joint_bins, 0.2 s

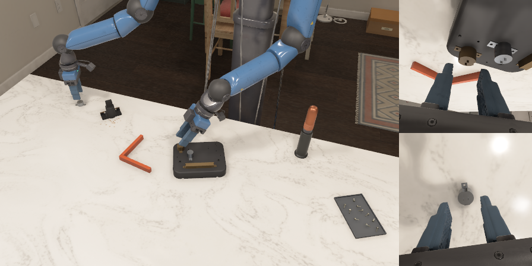R joints 55 21 55 0 -76 5, 348 -596 821, 0 0 -100, 87 50 0, 42. L joints -34 -3 83 14 -45 -23, 430 -65 840, 38 -45 -81, 77 64 0, 36. Torso joints 816. Base. Camera 1206 360 1674, -67 -31 -68, -42 91 0

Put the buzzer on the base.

128 130 120 128 134 133 114 128 128 128 128 128 128 97 128 128 128 128
